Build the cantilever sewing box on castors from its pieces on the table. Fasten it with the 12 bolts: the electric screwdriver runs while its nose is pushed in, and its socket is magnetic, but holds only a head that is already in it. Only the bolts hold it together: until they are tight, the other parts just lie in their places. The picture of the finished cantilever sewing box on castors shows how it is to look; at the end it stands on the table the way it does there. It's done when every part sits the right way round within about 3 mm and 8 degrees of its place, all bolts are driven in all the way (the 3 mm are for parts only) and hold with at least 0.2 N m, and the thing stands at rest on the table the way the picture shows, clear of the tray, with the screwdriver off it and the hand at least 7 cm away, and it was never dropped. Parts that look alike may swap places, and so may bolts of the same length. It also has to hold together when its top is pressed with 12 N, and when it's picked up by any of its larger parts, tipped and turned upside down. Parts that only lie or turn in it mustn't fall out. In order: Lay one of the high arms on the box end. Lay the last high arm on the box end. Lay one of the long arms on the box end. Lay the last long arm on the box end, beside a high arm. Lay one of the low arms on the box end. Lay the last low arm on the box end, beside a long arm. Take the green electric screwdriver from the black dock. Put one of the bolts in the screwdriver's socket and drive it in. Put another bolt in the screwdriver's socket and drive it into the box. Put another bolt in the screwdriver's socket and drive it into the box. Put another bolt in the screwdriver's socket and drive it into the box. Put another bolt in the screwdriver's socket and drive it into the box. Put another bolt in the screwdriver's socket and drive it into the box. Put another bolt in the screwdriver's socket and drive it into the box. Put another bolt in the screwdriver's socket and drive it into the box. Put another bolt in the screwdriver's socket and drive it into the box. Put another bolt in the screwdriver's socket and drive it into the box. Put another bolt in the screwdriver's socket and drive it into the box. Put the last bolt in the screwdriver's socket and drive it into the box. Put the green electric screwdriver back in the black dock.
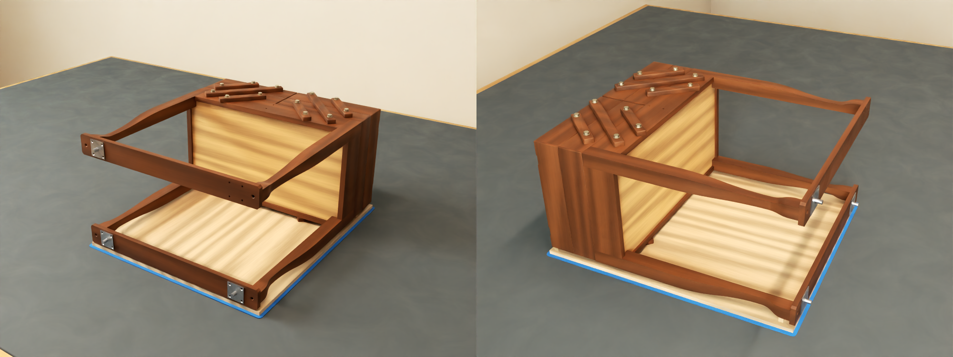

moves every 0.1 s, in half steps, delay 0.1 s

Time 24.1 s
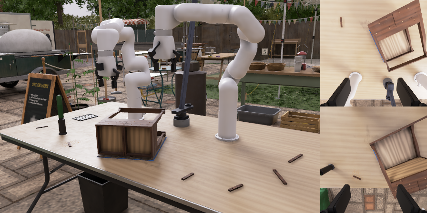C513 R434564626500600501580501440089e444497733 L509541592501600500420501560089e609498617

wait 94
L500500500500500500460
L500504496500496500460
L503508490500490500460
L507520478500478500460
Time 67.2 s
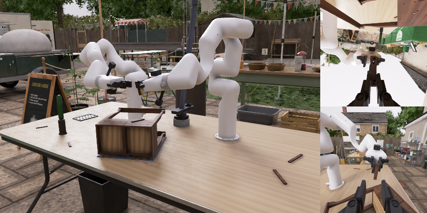C513 R461559606580500440440500420032e405520739 L477554592421511560440508420011e591496622

L466472538501500522500
L476482529501500514500
L489492509
L496498506500500502500
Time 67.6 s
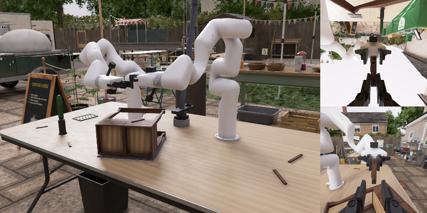C513 R461559606580500440440500420032e405520739 L471548599420500561439500420011e590496623

hold
hold
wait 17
R500500498500500500490
R508498492
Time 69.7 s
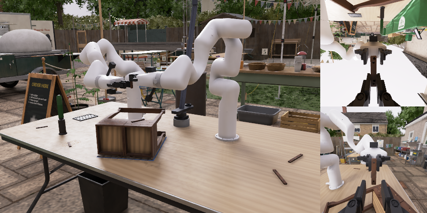C513 R461559606580500440440500420032e405520739 L471548599420499560440500420011e590496623

R517498487
R521500485
R519500485
R513500491
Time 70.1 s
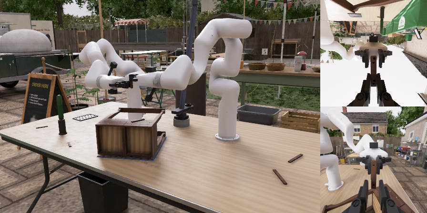C513 R463559604580500441441500420022e404520736 L471548599420499560440500420011e590496623

hold
hold
R500500500500500500478
hold
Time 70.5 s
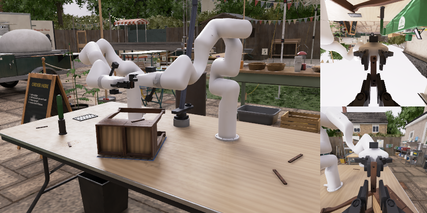C513 R466559603580500440440500420022e404520735 L471548599420499560440500420011e590496623

hold
hold
hold
hold
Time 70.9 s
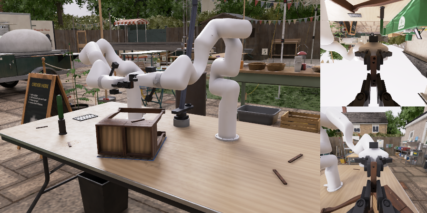C513 R466559603580500440440500420011e404520735 L471548599420499560440499420011e590496623

hold
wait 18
L500500500500500500515
hold
hold
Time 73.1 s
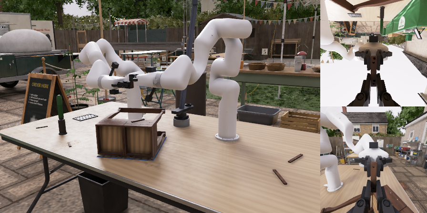C513 R466559603580500440440500420011e404520735 L471548599420499560440499420011e590496623

hold
hold
hold
L504500498
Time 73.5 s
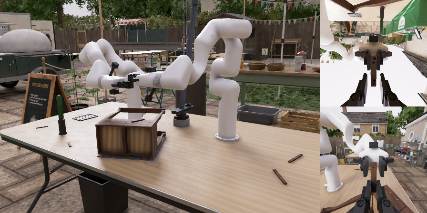C513 R466559603580500440440500420011e404520735 L471548599420499560440499420026e590496623

L513500491
R498500502 L527500480
R490500507 L548502465500500498500e518500497
R479502511504500502500 L567506454502500492506
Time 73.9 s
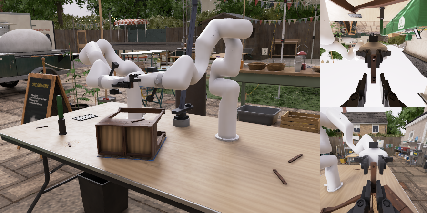C513 R465559603580500440440500420011e404520735 L473548597420499560440499420026e591496623

R472508506512500509500 L581512443507500484500
R470514496521500517500 L590522441510500473500
R469522480534500528500 L594534441512498461500
R468530468546502539500 L593540443515496453500
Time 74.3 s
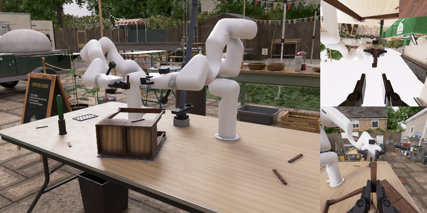C513 R460560604580509440440503420011e409515737 L489551587420506560441509420032e596496624

R470534462553504545500 L595544445517494449500
R468536462555508547500 L593546449517492449500
R466536460553510547500 L593546445515488449500
R462536460553512549500 L591544445515486449500
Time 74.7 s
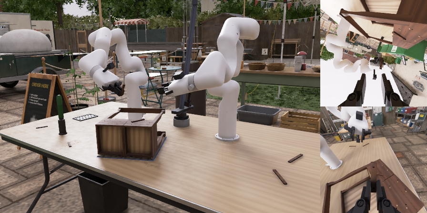C513 R453567597569552449435512425011e432500725 L509560576422526557453537420032e599496626

R462534458553514551500e692500373 L594544441515482447500
R466530460549514551500 L591544443513482449500
R460542462551516553500e628558375 L593544443511480449500
R464540464547516551500 L593544445511478449500
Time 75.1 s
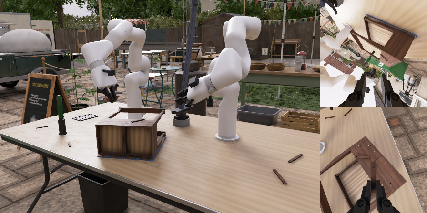C513 R445573589539587470423513437011e466499702 L527569564429547552480558421032e598496625

R470542466539514546500 L593544443511474451500
R471548474532512540500 L595546443509470452500
R481552485519508525500 L593546445507470454500
R490552491509504513500e520534471 L593544443505468454500
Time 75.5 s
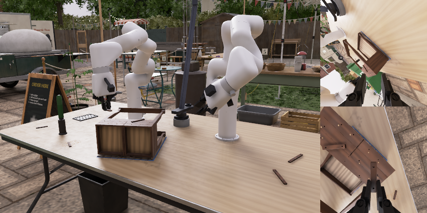C513 R439582582506600496414503448011e480513681 L547578553439566544516565426032e597496623

R492542496 L594546441505466454500
R500528498500500502500 L594542441503464456500
R498510500 L593544443500464458500
L596544441498460458500
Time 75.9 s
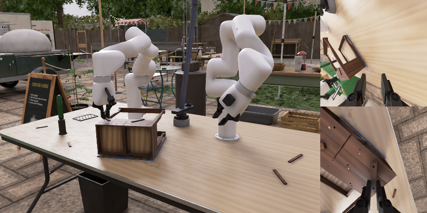C513 R437590581500600500413500450011e483518677 L566587541453581534552557436032e595496619

L595546443496460460500
L591544443494460462500
R500500500 L596546441492456461500
L591544445490456465500
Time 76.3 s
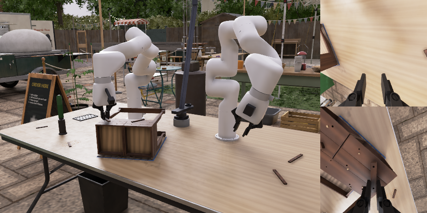C513 R437591581500600500413500450011e483518677 L585596530469593522581538455032e592496614

L595544445488456467500
L593544445488458469500
L589548447486458471500
L577550452485462475500
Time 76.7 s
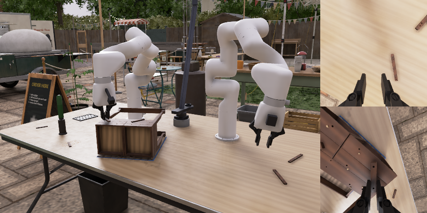C513 R437591581500600500413500450011e483518677 L602604520484598510596518478032e590498606

L552560469489474483500
L527564482493486490500
L510554493
L500536496
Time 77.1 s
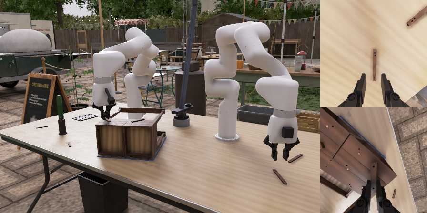C513 R437591581500600500413500450011e483518677 L616617512498600501600502501032e587501596

hold
L500506500
hold
hold
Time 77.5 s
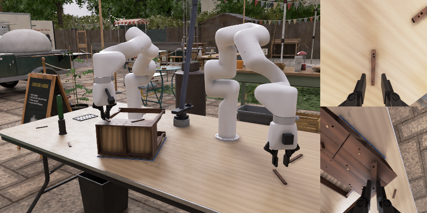C513 R437591581500600500413500450011e483518677 L617621511499600499600501501032e586503593

hold
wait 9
R500504500
R500510498
R500514498
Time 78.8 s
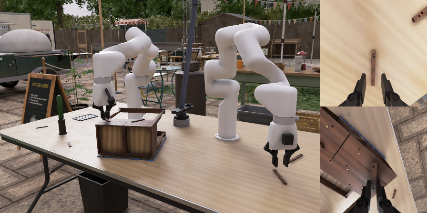C513 R437591581500600500413500450011e483518677 L617622511499600499600501501032e586503593

R500510498
R498506500
R500504502
R502504502
